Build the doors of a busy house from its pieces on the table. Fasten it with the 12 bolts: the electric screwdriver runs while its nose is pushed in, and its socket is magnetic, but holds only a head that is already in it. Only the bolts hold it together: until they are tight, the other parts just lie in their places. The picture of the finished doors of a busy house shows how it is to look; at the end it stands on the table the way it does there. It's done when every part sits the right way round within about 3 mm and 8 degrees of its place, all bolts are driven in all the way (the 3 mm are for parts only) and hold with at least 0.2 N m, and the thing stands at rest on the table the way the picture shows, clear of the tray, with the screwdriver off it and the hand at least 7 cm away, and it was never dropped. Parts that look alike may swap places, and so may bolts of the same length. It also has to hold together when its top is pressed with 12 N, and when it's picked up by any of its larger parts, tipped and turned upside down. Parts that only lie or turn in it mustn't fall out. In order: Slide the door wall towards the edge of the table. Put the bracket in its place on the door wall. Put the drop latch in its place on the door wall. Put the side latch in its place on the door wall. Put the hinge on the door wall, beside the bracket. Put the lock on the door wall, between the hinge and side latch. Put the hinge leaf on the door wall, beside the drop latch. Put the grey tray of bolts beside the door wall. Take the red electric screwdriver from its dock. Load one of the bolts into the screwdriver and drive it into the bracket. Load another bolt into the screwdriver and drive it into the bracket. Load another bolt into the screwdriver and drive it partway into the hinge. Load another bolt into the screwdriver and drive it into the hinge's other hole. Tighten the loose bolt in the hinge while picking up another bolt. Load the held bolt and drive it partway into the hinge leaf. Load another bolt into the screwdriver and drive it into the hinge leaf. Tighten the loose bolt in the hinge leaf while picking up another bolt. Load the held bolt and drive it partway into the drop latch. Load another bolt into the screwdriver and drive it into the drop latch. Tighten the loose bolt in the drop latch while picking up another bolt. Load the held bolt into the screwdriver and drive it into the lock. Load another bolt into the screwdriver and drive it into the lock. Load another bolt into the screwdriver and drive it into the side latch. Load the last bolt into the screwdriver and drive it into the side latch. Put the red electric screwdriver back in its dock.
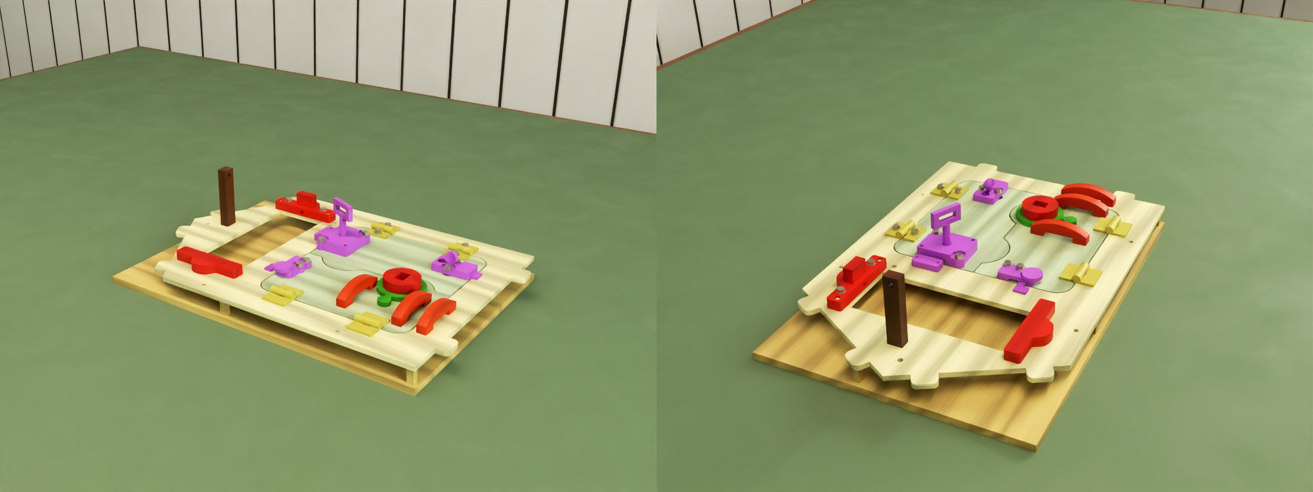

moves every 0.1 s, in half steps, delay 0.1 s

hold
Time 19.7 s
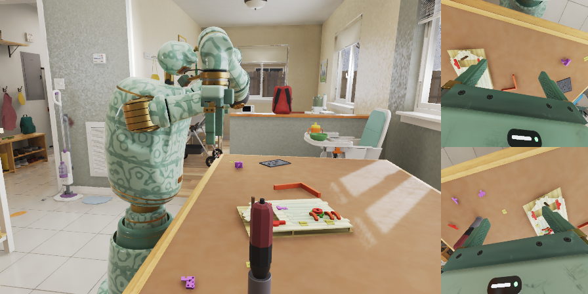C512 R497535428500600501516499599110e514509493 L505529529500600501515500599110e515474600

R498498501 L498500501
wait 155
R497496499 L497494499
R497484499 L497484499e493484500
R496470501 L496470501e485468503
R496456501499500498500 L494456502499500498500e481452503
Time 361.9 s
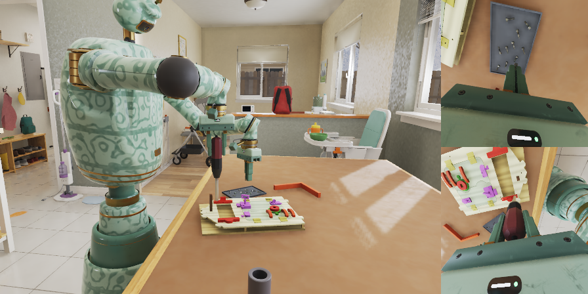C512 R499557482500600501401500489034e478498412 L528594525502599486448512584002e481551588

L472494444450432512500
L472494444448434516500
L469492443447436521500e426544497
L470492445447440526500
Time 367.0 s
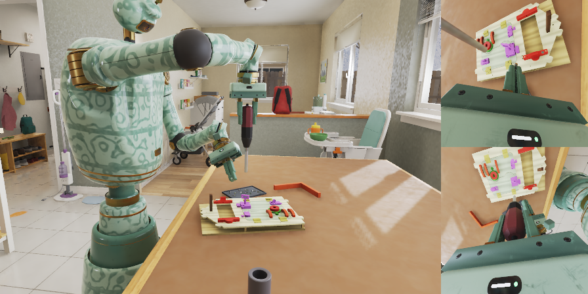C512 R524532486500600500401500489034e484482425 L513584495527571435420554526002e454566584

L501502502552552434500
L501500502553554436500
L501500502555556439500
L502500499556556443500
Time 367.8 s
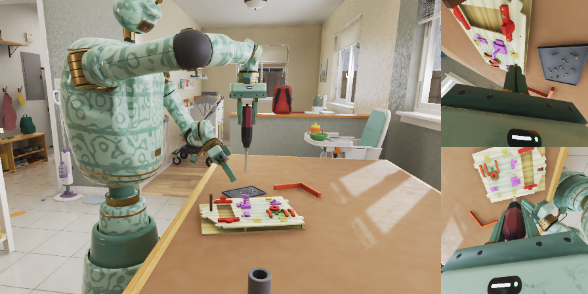C512 R524532486500600500401500489034e484482425 L515584495555575463524528593002e470559585

L501496497566556451500
L501496497569554452500
L501496497569554452500e540470478
L499494496570552453500
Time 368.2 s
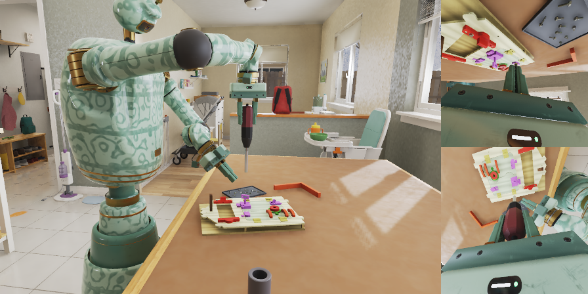C512 R524532486500600500401500489034e484482425 L515583494570566473562463570002e481552581

L502496496571550455500
R498498501 L502494496574548455500e534468472
L501494497576548456500
L501494497576546456500
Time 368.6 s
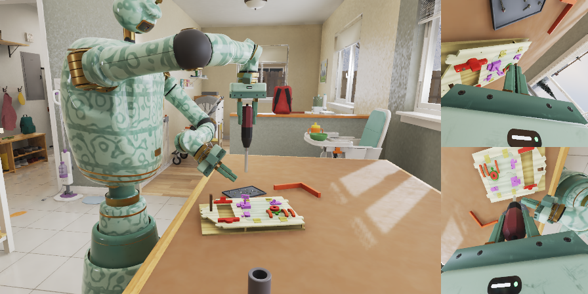C512 R524532486500600500401500489034e484482425 L515582493582554478557419514002e488545575

L499494496578544458500e528470467
L499492496579540457500
L498492494580538454500e524468460
L498492494580536454500
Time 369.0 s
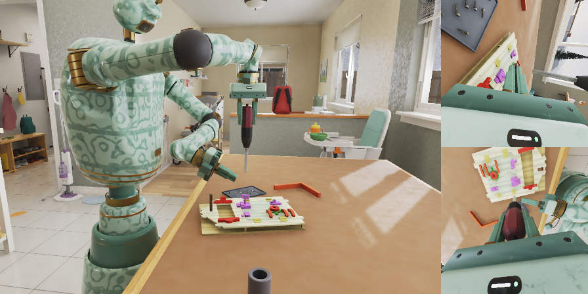C512 R524532486500600500401500489034e484482425 L515581492589540478529413459002e492541570

L499492491580534454500
L497492492581530453500e511472459
L497492492581528453500
L500492493577524453500
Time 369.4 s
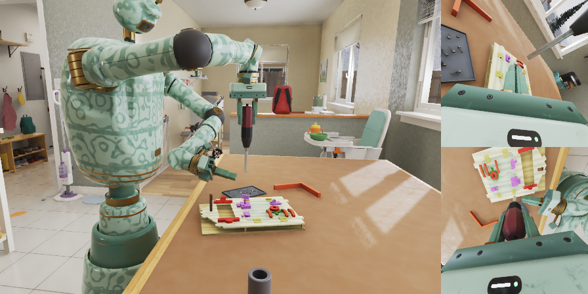C512 R524532486500600500401500489034e484482425 L515580491594521474488449415002e495535562

L505494489569520459500e502490477
L514496488551514468500e501494487
L522498490533508481500e503496493
L523500492515504490500
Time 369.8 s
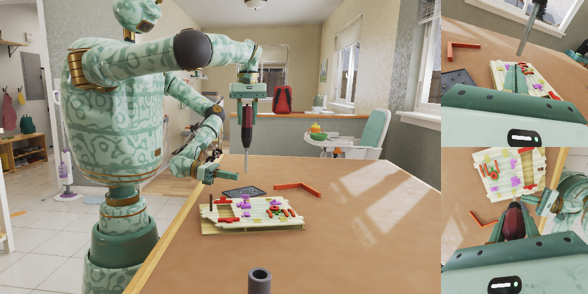C512 R524532486500600500401500489034e484482425 L517579489595508468469495405002e496532556

L519502492e503496501
hold
hold
L498498501
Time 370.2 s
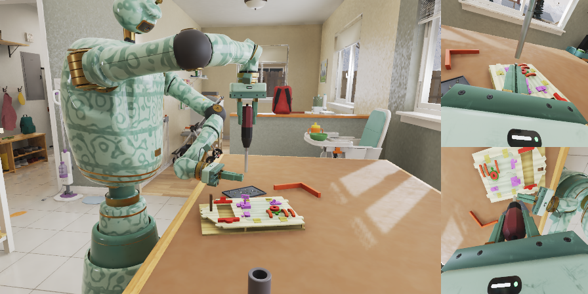C512 R524532486500600500401500489034e484482425 L521580487594507468468500405002e496531556

hold
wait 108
L503500498
L508498497
L509498496
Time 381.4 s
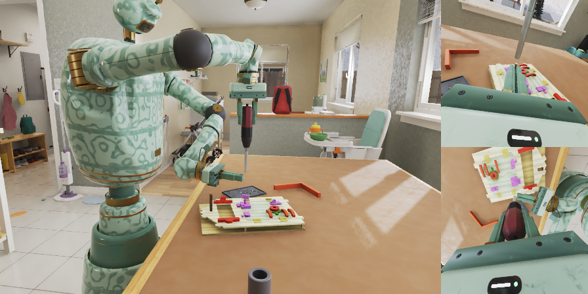C512 R524532486500600500401500489034e484482425 L522579487594507468468500405002e496531555

L509498496e501500504
L506498498
L503494501500502500500e501504512
L500490500
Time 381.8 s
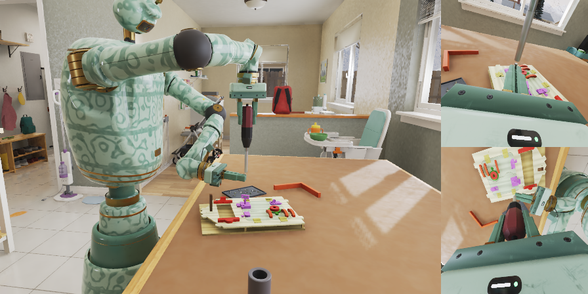C512 R524532486500600500401500489034e484482425 L523579487594507468468500405002e497531556

L499488498
L498488501
L498490501
L498488501
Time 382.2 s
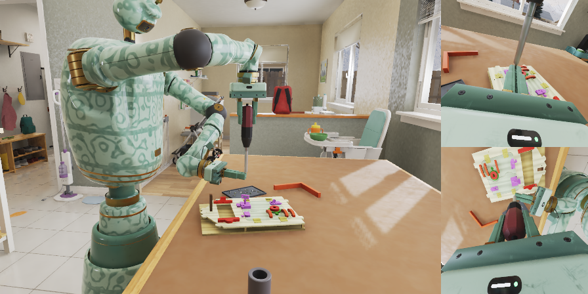C512 R524532487499600500401500489034e484482425 L523578487594508467467500406002e497531557

L497488499
L499488498
L499488498
hold
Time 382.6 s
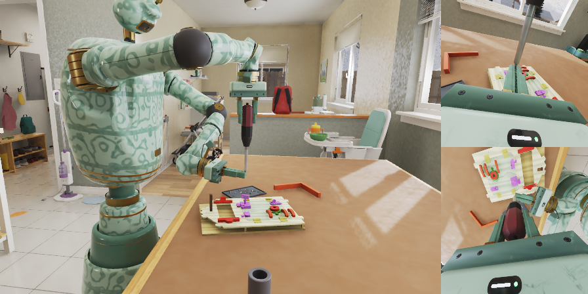C512 R524531486499600500401499489034e484482425 L523576487594508467467500406001e498530558

hold
hold
hold
hold
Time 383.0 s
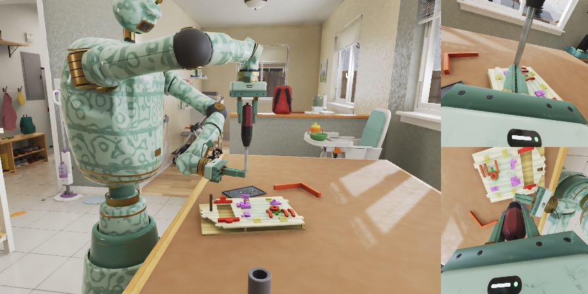C512 R524531486499600500401499489034e484482425 L523576487594508467467500406002e498530558

hold
hold
hold
hold
hold
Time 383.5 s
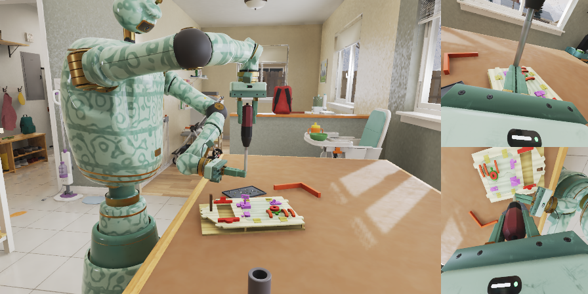C512 R523532486499600500401499489034e484482425 L523576486594508467467500406001e498530558

hold
hold
hold
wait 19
L498496501499500498515
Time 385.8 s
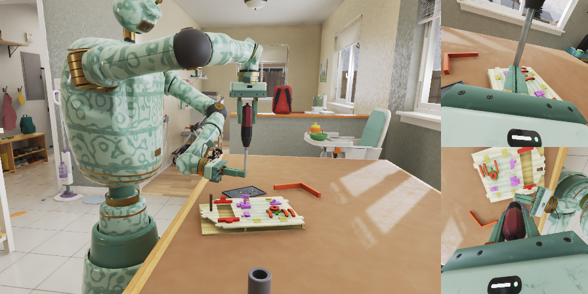C512 R523532486499600500401499489034e484482425 L523576487594508467467500406001e498530558

hold
hold
hold
R498492501
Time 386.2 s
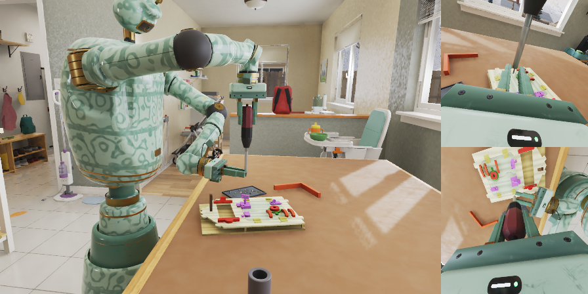C512 R524532486500600500401500489034e484482425 L523575487594507467467500406016e498530558

R497486499 L494500502
R499480498 L489500505498500501500
R497472499 L484500508494498506500
R497472499 L486500514484496516500
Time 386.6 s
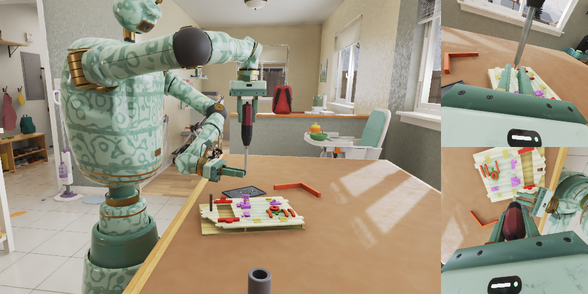C512 R524530486500600500401500489034e484481425 L522576487594508467467499406016e497531559

R498478501 L490502521467492529500
L498506526451488545500
R498494501 L506508530440482555500e508498555
R494498499 L510508529435476558500
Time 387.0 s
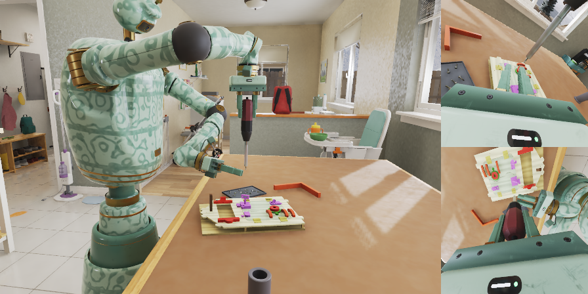C512 R523527486500600500401500489034e484479425 L520577491592523469478467408016e498533566

R483504497 L510508529434470559500
R467518493 L508512530436466560500e494506559
R447532490e488524467 L508512530441460559500
R439548488 L508510530442456558496
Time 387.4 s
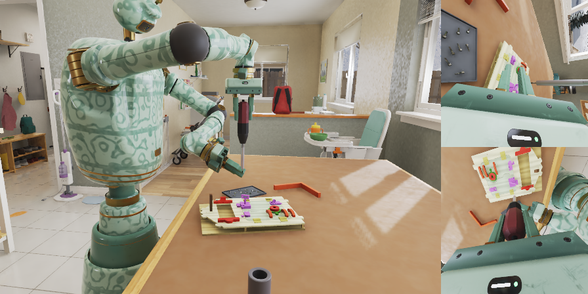C512 R519530485500600500401500489034e483479423 L523579498583548473520428434016e498533578

R445560489 L506510530444450557500
R461568492 L507508532449446556496
R482566498 L508508530455442554500e487518528
R494558499 L508508530458438552500
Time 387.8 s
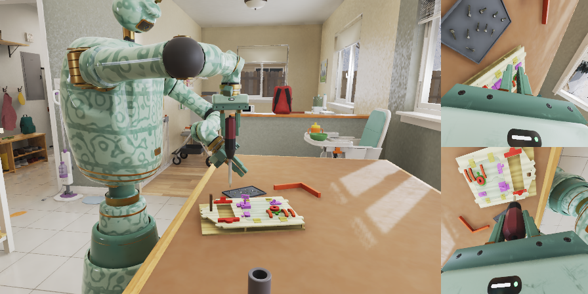C512 R509543483500600500401500489034e480488417 L524581504567571478568429480011e494536587

R497542499 L507508532461432550500
R497522499 L507506532466428549500e490508507
L505506533470426549500
L507504532476424547500
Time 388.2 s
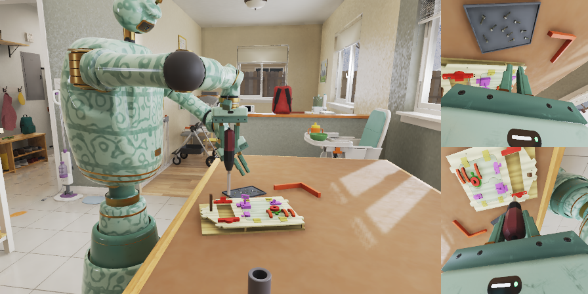C512 R509551483500600500401500489034e480495416 L526582511544589486584465542011e491539590

L504504531480422545500
L503504529486418543500
L504506531492416542500
L506508530497418538500
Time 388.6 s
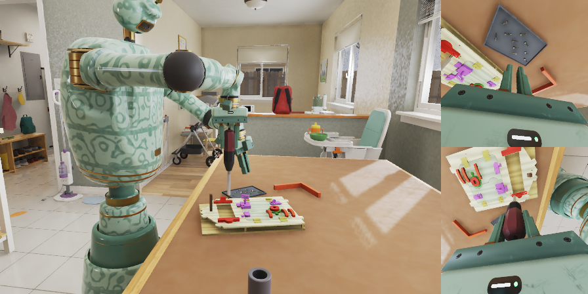C512 R509551483500600500401500489034e480495416 L528584518519598495552495585011e492539588

L507514532499426534500
L510526532502440528500
L511544531502460518500
L508556523503480508500
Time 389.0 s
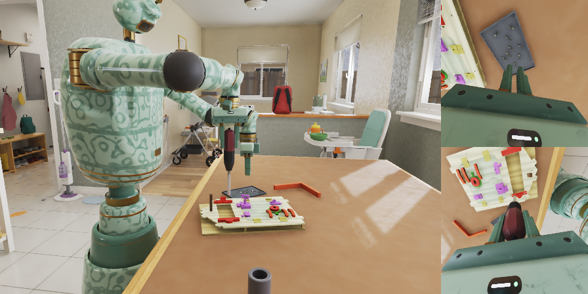C512 R509551483500600500401500489034e480495416 L529588524501600499513500599011e494537587

L503558515501492502500
L500550507
L499536503
L500520500
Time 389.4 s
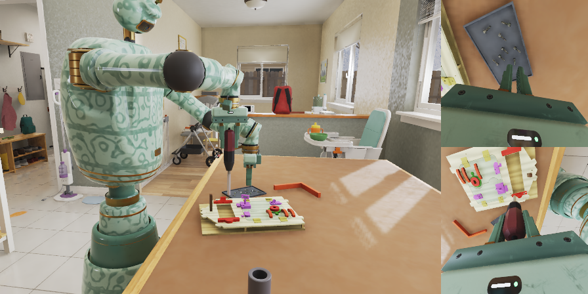C512 R509551483500600500401500489034e480495416 L530600526499600500507500600011e490542586

hold
hold
hold
L498500501
hold
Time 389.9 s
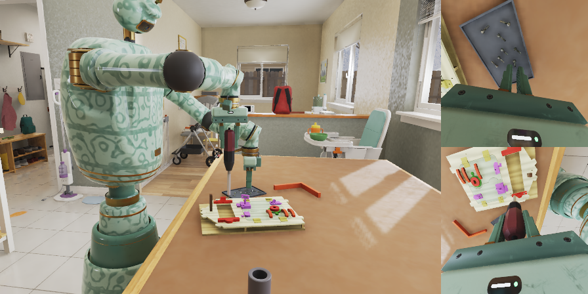C512 R509551483500600500401500489034e480495416 L530601526499600500507500600011e490542586

hold
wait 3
R498500501
R498504501
R498506501
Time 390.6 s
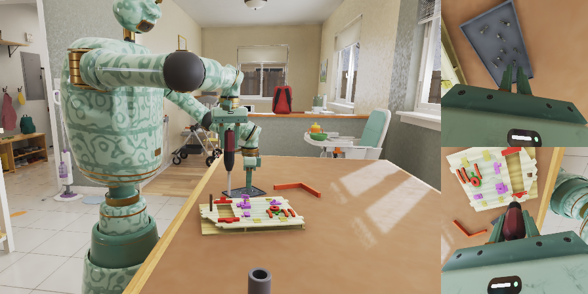C512 R509552483500600500401500489034e480495416 L530601526499600500507500600011e490542586

R500508500
R500508500
R497508499
R497506499
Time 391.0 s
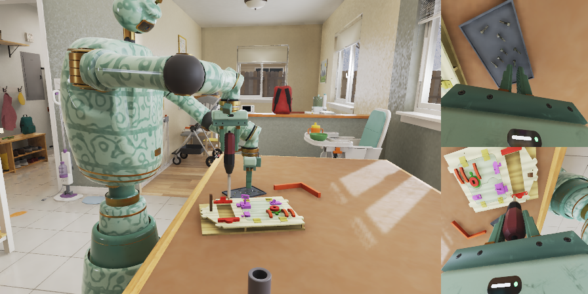C512 R509554483499600500401500489034e480496416 L530601526499600500507500600011e490542586

R500504500
R500502500
R498496501
hold
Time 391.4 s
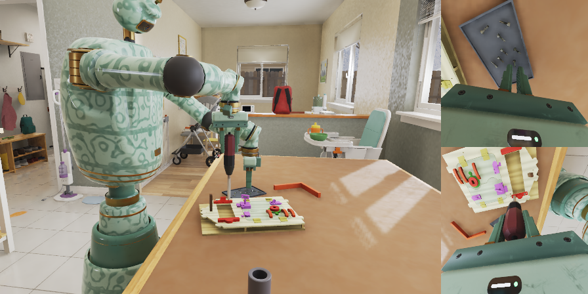C512 R509555483500600500401500489034e480497416 L530601526499600500507500600011e490542586

hold
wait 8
R499500498
R499506498
R500510500
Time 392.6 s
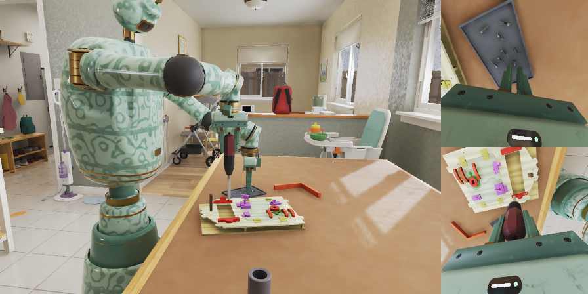C512 R509555483500600500401500489034e480497416 L530601526499600500507500600011e490542586

hold
hold
R499506498
hold
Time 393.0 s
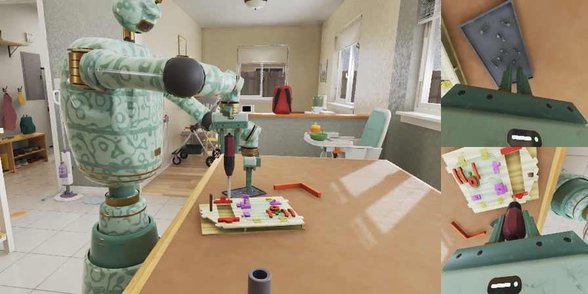C512 R509556483499600500401499489034e480498417 L530601526499600500507500600011e490542586

hold
R500506500
R498508501
hold
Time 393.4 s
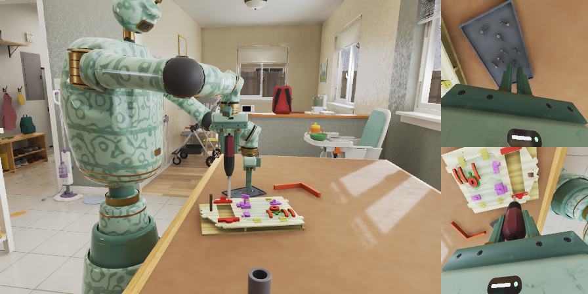C512 R509556483499600500401500489034e480498416 L530601526499600500507500600011e490542586

hold
R499506498
hold
hold
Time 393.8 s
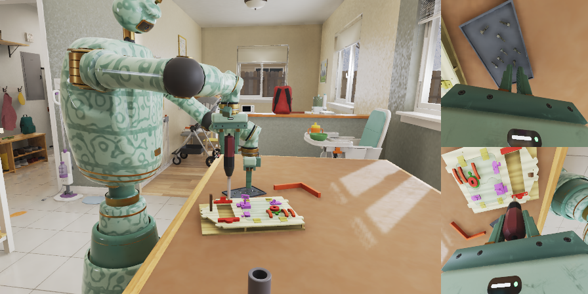C512 R509556483500600500401500489034e480498417 L530601526499600500507500600011e490542586

hold
Re503480501
hold
R500506500
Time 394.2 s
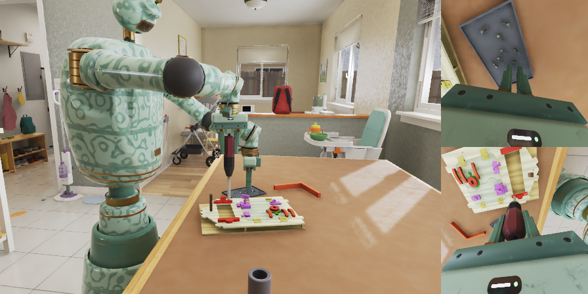C512 R509556483500600500401500489034e480497416 L530601526499600500507500600011e490542586

hold
hold
R499508498
hold
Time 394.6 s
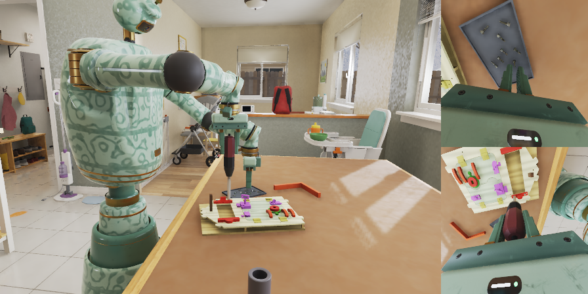C512 R509556483500600500401500489034e480495417 L530601526499600500507500600011e490542586

hold
hold
hold
hold
